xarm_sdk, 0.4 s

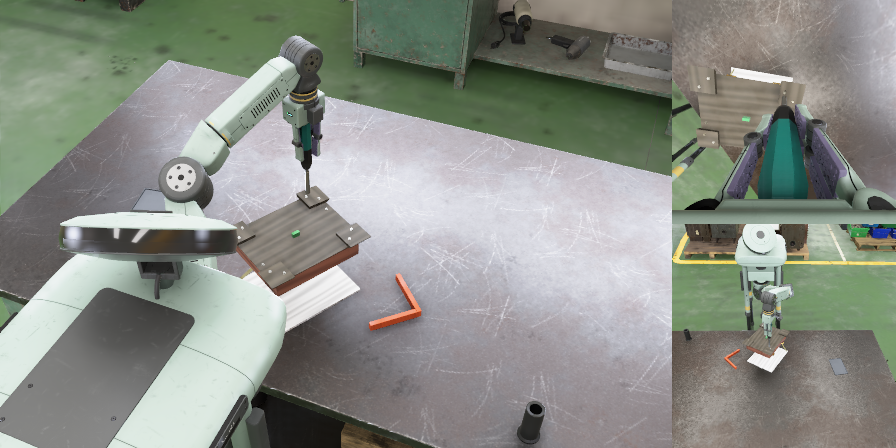R 795 63 350, 0 0 -100, 93 -38 0, 27. Base. Camera -470 -560 1448, 67 29 -69, 39 -92 -1
arm.set_servo_cartesian([795.4, 62.6, 349.5, -179.8, 0.1, 67.8])
arm.set_gripper_position(189)
base.move(0.0, 0.0, 0.0)

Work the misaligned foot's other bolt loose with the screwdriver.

arm.set_servo_cartesian([797.8, 60.4, 346.1, -178.4, -2.4, 67.8])
arm.set_gripper_position(2)
